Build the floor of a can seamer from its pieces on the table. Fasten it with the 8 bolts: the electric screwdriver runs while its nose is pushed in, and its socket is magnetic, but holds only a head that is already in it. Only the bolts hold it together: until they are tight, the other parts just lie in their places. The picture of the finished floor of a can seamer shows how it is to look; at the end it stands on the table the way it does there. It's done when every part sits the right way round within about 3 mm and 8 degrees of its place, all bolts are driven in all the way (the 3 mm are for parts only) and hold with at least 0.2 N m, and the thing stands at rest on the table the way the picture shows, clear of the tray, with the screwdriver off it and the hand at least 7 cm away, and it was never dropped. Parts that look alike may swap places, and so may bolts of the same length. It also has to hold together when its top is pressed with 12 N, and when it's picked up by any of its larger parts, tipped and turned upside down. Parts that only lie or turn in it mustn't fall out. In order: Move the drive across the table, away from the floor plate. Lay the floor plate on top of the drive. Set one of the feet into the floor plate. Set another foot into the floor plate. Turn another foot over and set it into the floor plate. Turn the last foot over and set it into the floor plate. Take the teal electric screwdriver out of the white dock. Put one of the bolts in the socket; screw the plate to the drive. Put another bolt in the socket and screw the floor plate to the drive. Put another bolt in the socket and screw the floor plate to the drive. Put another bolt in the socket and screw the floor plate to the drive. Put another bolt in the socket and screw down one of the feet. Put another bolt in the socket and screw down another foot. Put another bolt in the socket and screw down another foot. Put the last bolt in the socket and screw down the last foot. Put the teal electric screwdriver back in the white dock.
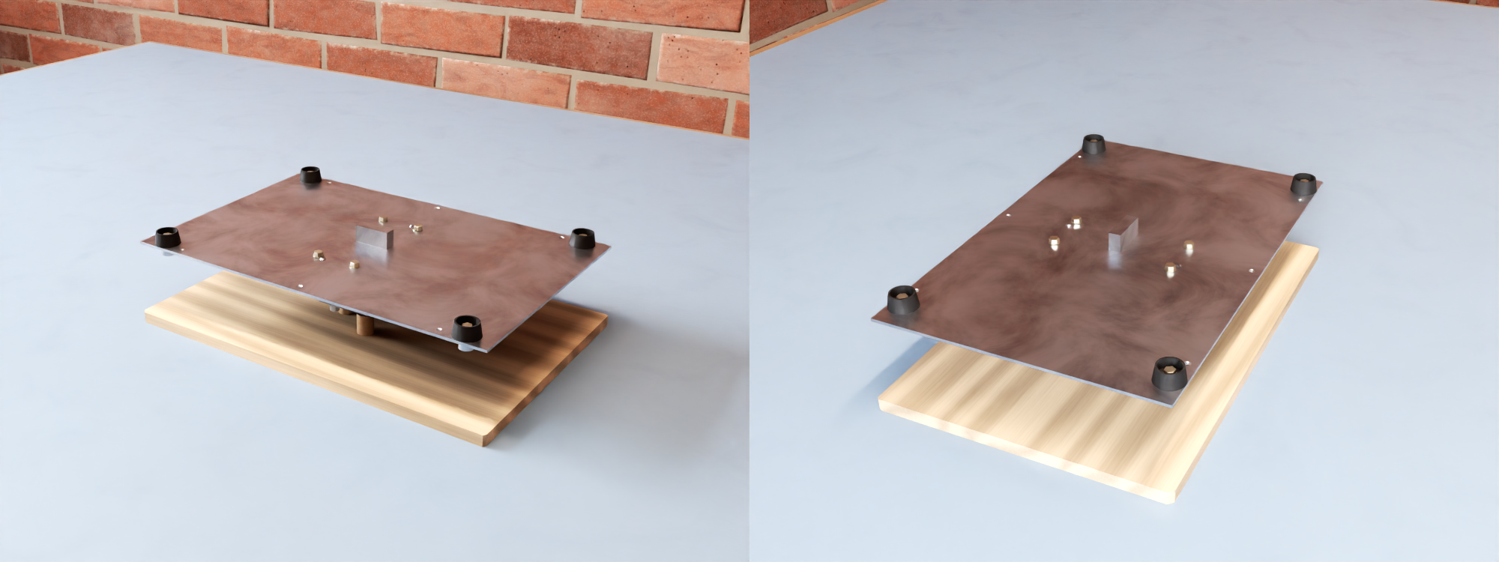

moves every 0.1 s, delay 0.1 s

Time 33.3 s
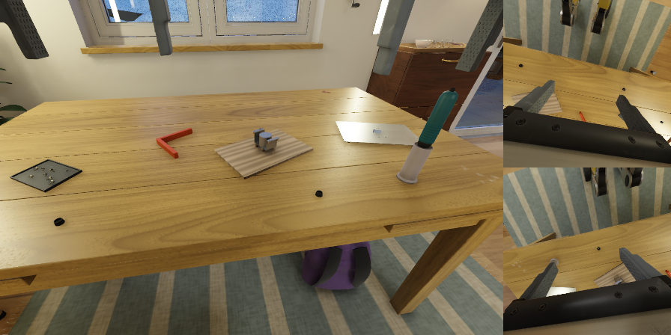C535 R556514324500600500401500483110e597479268 L464508311500600500402500482110e415486269 E491535

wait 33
R500497500 L500497500
R500493500e500493500 L500493500e500493500
R500487500e501486500 L500487500e499486500
R500482500e501481500 L500482500e499481500
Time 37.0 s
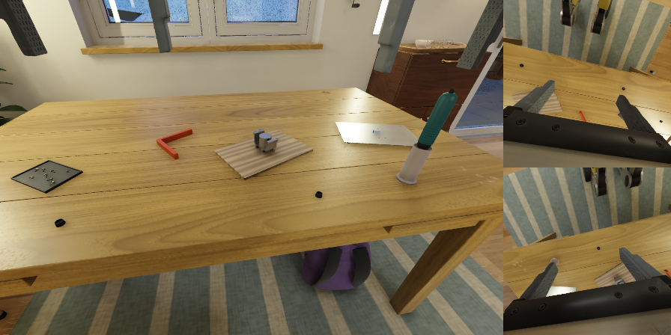C535 R556514324500600500401500483110e597479268 L464508311500600500402500483110e415486269 E491535

R500478500e500477500 L500478500e499477500
R500474500e500473500 L500474500e500473500
R500470500e501469500 L500470500e499469501
R500467500e502465501 L500467500e498465501
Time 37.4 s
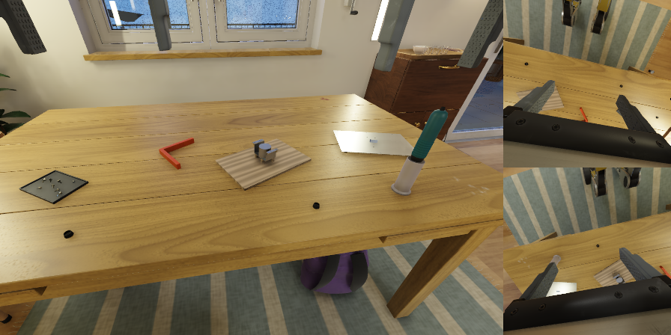C535 R556512324500600500401500483110e596478268 L464506311500600500402500482110e416485268 E491535

R500465500e504461501 L500465500e496462502
R500464500e506457502 L500464500e494460504
R500465500e509454503 L501464500e491458507
R500466500e512451504 L501465500e489457510
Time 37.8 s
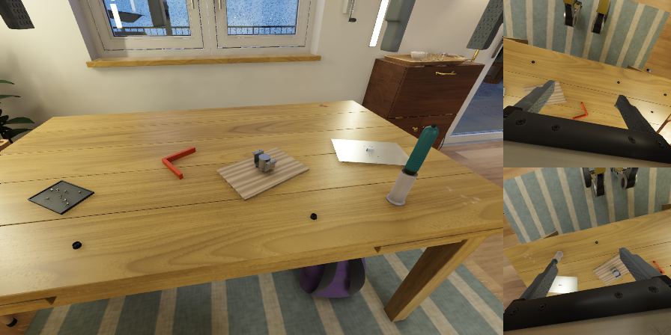C535 R556507324500600500401500483110e594476267 L464501310501600501402501483110e419481266 E491535

R500467500e514450505 L500467501e486457512
R499470500e517450506 L500469501e483459515
R499474501e519451506 L500473500e481462518
R500478501e520453507 L501477500e480465519
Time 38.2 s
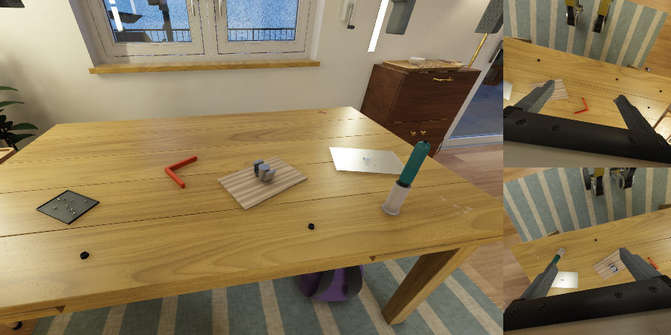C535 R556504324500600500401500483110e592474267 L464498310502600502402502483110e420479264 E491535

R500483501e521457507 L501481501e479470520
R500489501e520464507 L500487501e480475519
R499494501e519471506 L500493501e481482518
Re516479505 Le484488514
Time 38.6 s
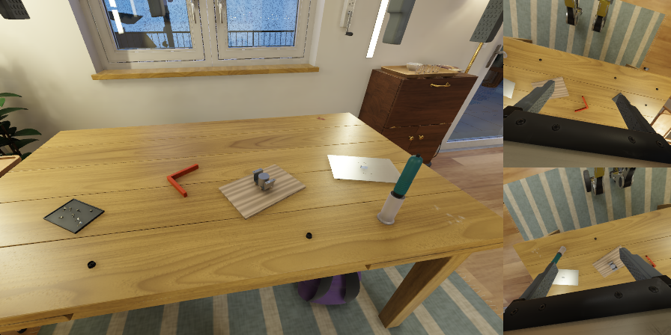C535 R556507324500600500401500483110e593477267 L464501310501600501402501483110e419482265 E491535

R500500500e512486504 Le488492510
hold
hold
hold
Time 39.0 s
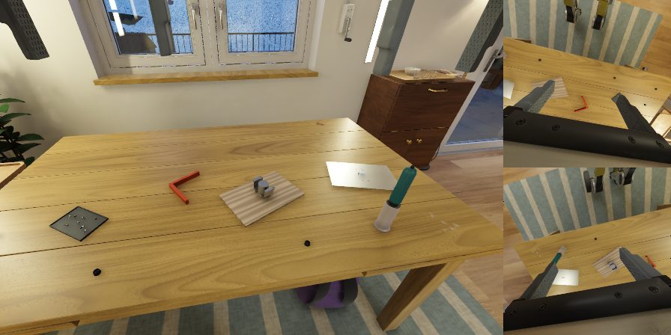C535 R556514324500600500401500483110e597479268 L464508311500600500402500482110e415487269 E491535

L500499500
hold
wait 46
B500500499
R501500499 L501500500 B500500495
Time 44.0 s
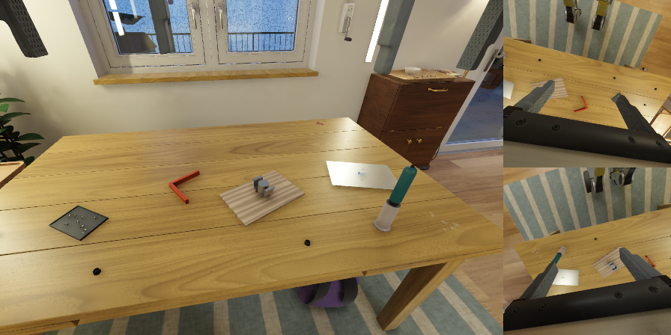C535 R556514324500600500401500483110e597479268 L464508311500600500402500483110e415486269 E491535

R505500498500501500500 L504500502500501500500 B500500486
R510500495500503500500 L509500503500503500500 B500500477
R514500493500504500500 L513500504500504500500 B500500467
R515500492500504500500 L514500505500504500500 B500500459
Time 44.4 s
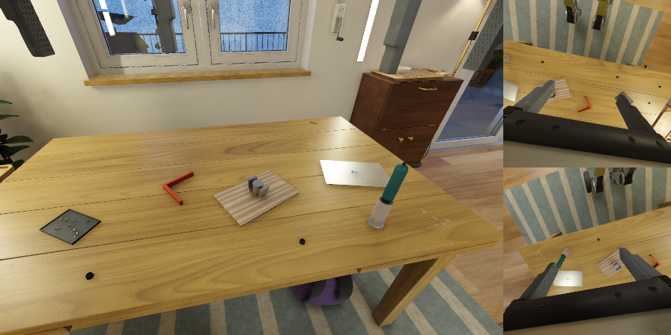C535 R559514323501600500401501486110e601480265 L466508311501600500401501485110e419486271 E491535

R514500492500504500500 L514500505500504500500 B500500451
R514500492500504500500 L513500504500504500500 B500500444
R513500492500503500500 L512500504500503500500 B500500437
R511500493500503500500 L511500503500503500500 B500500431
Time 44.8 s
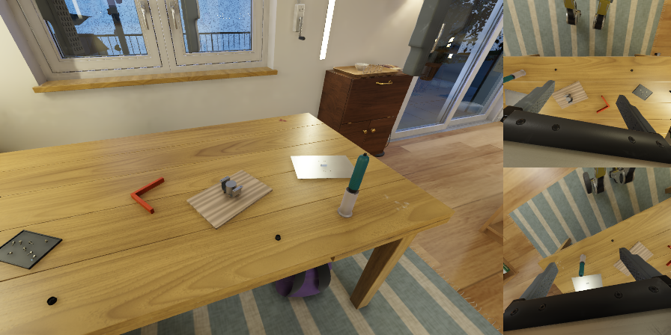C535 R565514319500600500400500492110e606482260 L472508314501600500400501491110e425486275 E491535

R510500493500503500500 L510500503501503500500 B500500427
R509500494500503500500 L508500502501503500500 B500500423
R507500495 L506500501500502500500 B500500421
R505500496500501500500 L505500501 B500500419
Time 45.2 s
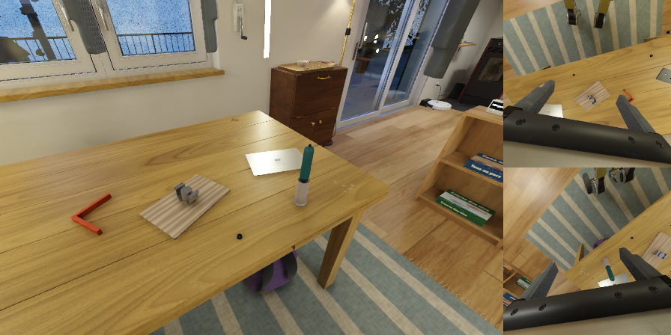C535 R569514317500600500400500496110e609484257 L476508315501600500400501495110e428486276 E491535

R503500498 L504500501500501500500 B500500419
R502499499 B500500420
R500499500 B500500421
R498500501 L498500500 B500500424
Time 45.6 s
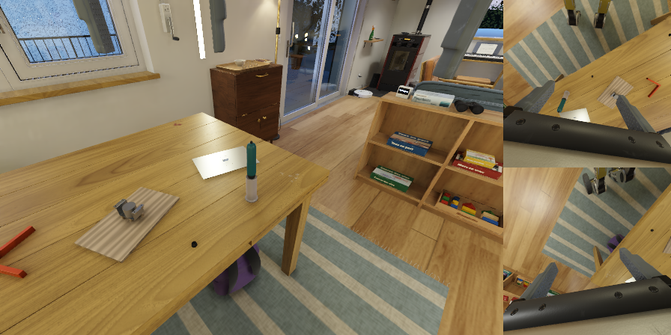C535 R570514316500600500400500496110e609484256 L477508315500600500400500496110e429486277 E491535

R496500502 L497500499500499500500 B500500428
R494500503499499499500 L494500498500498500500 B500500433
R493500504500498500500 L492500498500498500500 B500500439
R491500505500497500500 L491500498500498500500 B500500446
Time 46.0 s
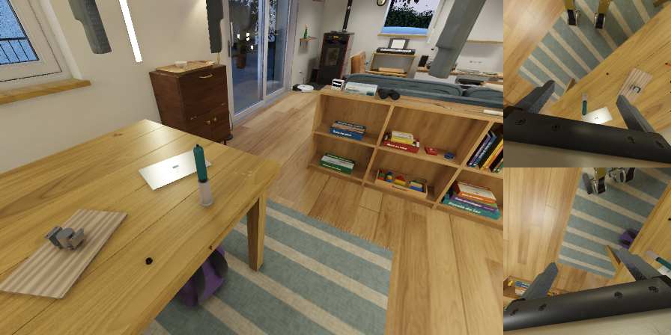C535 R568514317501600500400501495110e607483259 L476508315500600500400500495110e427486275 E491535

R490500506500497500500 L491500497500497500500 B500500454
R489500507500497500500 L489500497500497500500 B500500462
R488500508500497500500 L488500496500497500500 B500500470
R486499508500496500500 L488500496500496500500e488498493 B500500479
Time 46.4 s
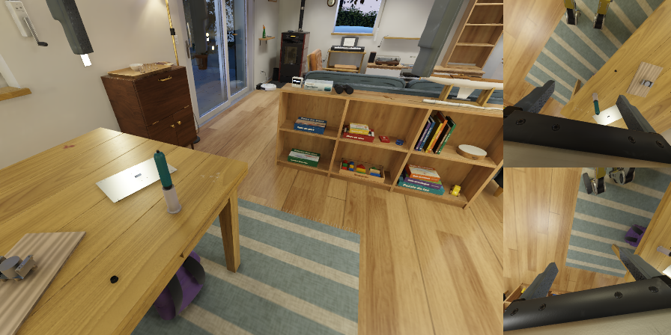C535 R564514320500600500400500491110e603481263 L471508313500600500400500491110e422486273 E491535

R486500508500496500500 L487500495500496500500 B500500488
R485500508500496500500 L486500495500496500500 B502500496
R486500507500496500500 L487500496500496500500 B511500500
R490500506 L491500498500497500500 B523500501
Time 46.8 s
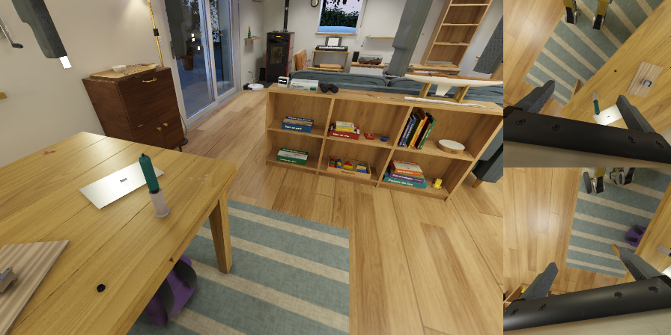C535 R559514323500600500401500486110e599480267 L467508312500600500401500485110e417486270 E491535

R495502506500499500500 L495501501 B536500500
B546500499
B555500498
B560500499
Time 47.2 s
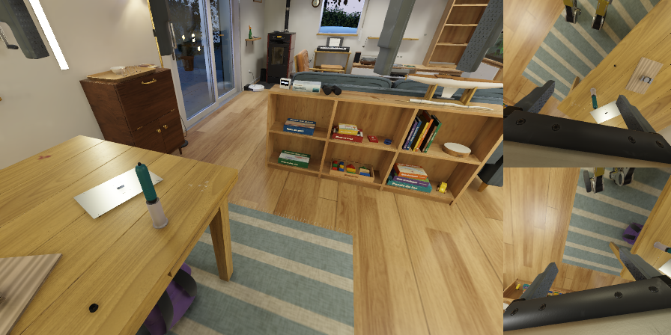C535 R556514324500600500401500483110e597479272 L464508311500600500401500483110e415487272 E491535

R500500501 B563500499
B563500499
B560500499
B554500499
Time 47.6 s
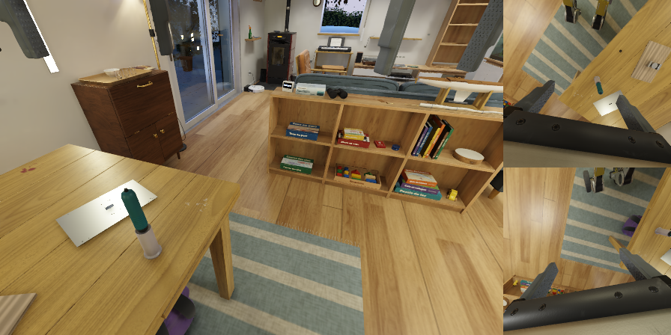C535 R556514324500600500401500483110e597479271 L464508311500600500401500483110e415487272 E491535

B546500499
B536500499
B524500500
R500499498 L500499497 B512500500
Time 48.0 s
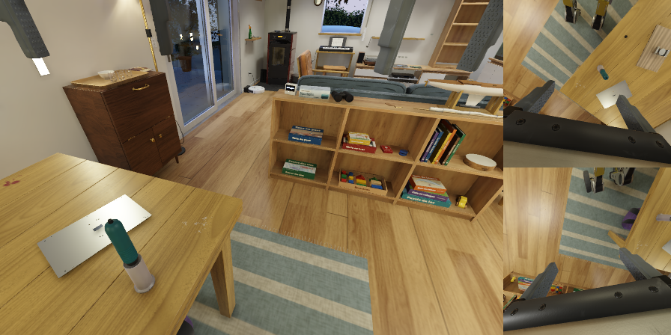C535 R556514324500600500401500483110e597479269 L464508311500600500401500483110e415487269 E491535

R499499498 B503500502
R497499500500499500500 L498499497500499500500 B499500508
R494500503500498500500 L494500497500498500500 B500500516
R490501505500497500500 L490501497500497499500 B501500524
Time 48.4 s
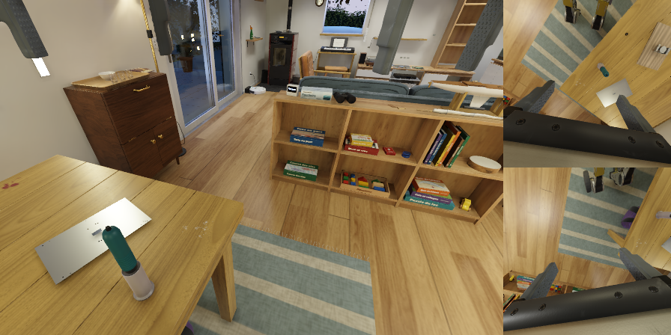C535 R555514324500600500402500483110e597479269 L464508310500600500402500482110e415487269 E491535

R487500506500497500500 L489500497500497499500 B502500531
R487499505500497500500 L490500495500497500500e492498492 B503500537
R488500505500497500500 L490500494500497500500 B503500544
R488501506500497500500 L490500495500497500500 B503500550
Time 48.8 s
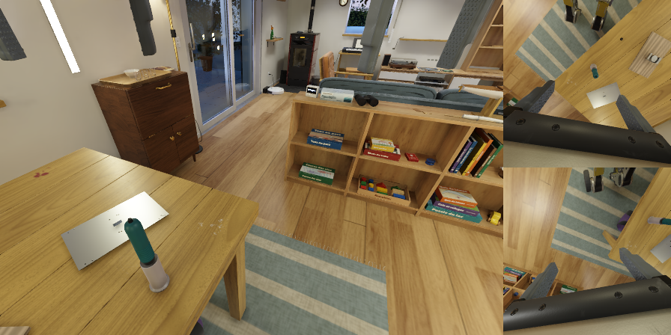C535 R550514327500600500402500478110e591477274 L459508308500600500403501477110e409487264 E491535

R488500505500497500500 L490500496500497500500 B503500556
R489500504500497500500 L491500495500497500500 B503500562
R490500504500497500500 L492500495500497500500 B503500567
R490500503500497500500e496502508 L492499496500497500500e495498493 B504500571
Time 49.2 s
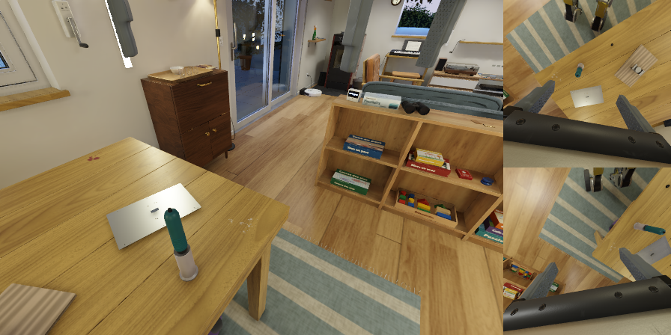C535 R545514329500600500404500473110e587476277 L455508306501600500404501473110e406487261 E491535

R491500503 L493500496 B504500575
R493500503501499500500e499505508 L494500497500499500500 B504500578
R493500502501498500500 L495500497500498500500 B504501580
R495500501e500504507 L496499497 B504501582
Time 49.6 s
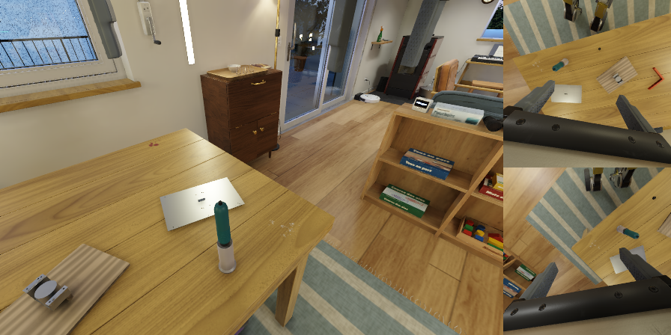C535 R541514330500600500404500470110e585478281 L452508305501600500405501470110e403487258 E491535

R496500501500499500500 L496500498 B504500583
R498500501 L498500499500499500500 B504500583
L500500499 B504500583
B504501583
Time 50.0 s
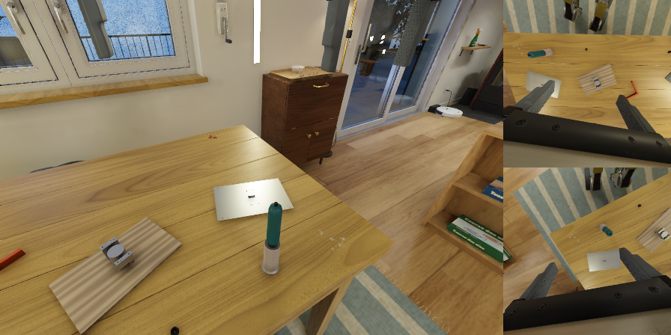C535 R540514331500600500405500469110e585479282 L451508304501600500405501468110e403487257 E491535

B504500581
R501500499 L501500501 B504500578
R504500498 L504500502500501501500 B504500575
R506500498500501500500e503498495 L504500502500502501500 B504501572
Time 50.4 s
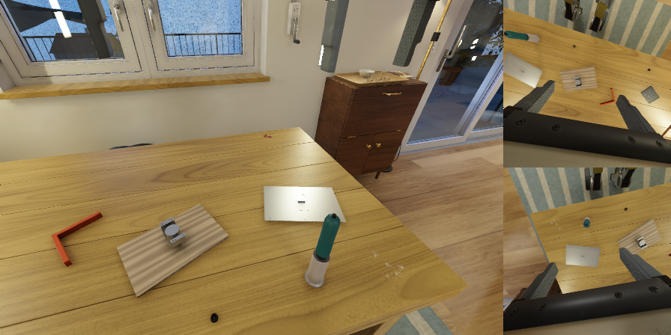C535 R540514330501600500405500469110e586479282 L451508304501600500405501468110e403487258 E491535

R506500498500502500500 L504500502500502500500 B503500568
R506500497500502500500e502496492 L505500503 B503500563
R508500497500502500500 L507499503500502500500 B503500557
R509500497500502500500 L508499504500503500500 B503500551
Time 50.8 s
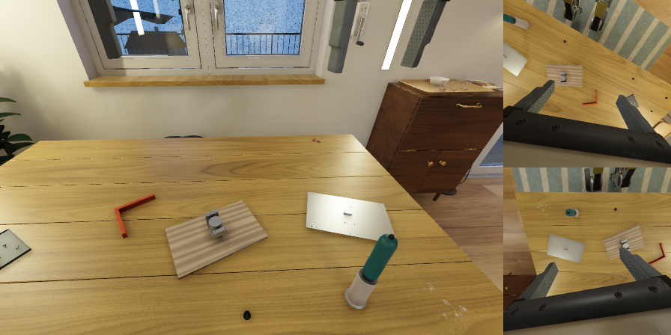C535 R543514329501600500404501472110e587478278 L454508305500600500404501471110e406487261 E491535

R510500497500503500500e506499492 L507500505500503500500 B502500545
R511500496500503500500 L508500504500502500500 B502500539
R511499495500503500500 L509500503500502500500 B502500532
R511500495500503500500 L510500505500503500500 B501500525
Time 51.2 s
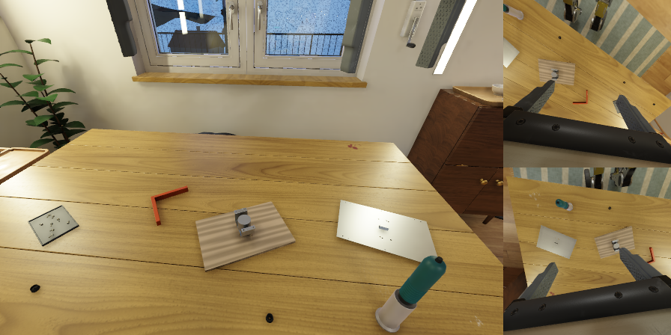C535 R547514328501600500403501475110e591477274 L457508307501600500403501475110e409486264 E491535

R512500495500503500500 L510501506500504500500 B501500518
R513500494500503500500 L510500505500503500500 B501500510
R513500494500503500500 L511500504500503500500
R512500495500503500500 L511500504500503500500
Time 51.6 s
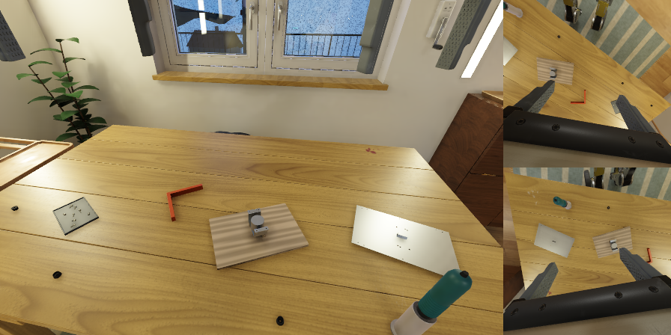C535 R552514326501600500402501479110e595478271 L460508309501600500402501479110e412486267 E491535

R509500496500502500500 L508500503500502500500
R504500498 L503500502500501500500
R501500499500501500500 L501500501
hold
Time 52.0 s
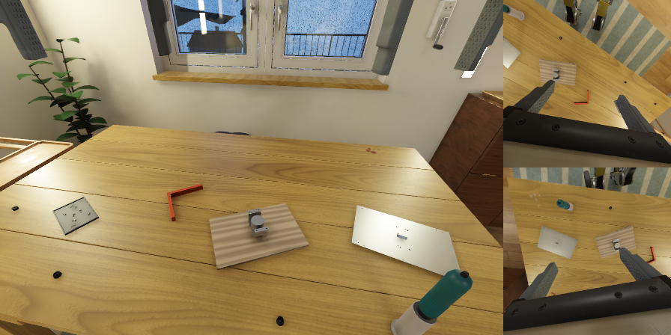C535 R555514324500600500402500482110e597479269 L464508310501600500402501482110e415486268 E491535

hold
hold
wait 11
R502500500500502501500
R504500499500504502500
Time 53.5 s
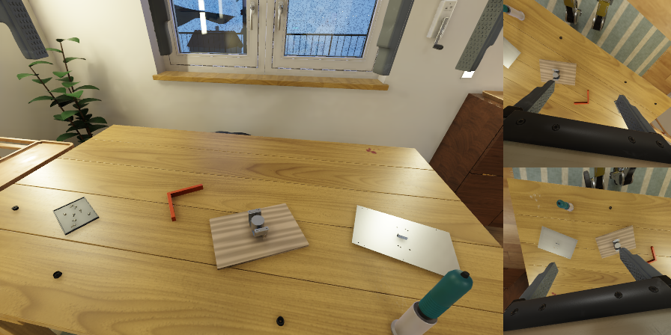C535 R556514324500600500401500483110e598479269 L464508310501600500402501482110e415486268 E491535

R506501498499507504500
R507502498499509505500e508502493
R509502498499512507500
R510502497498514508500e511505489
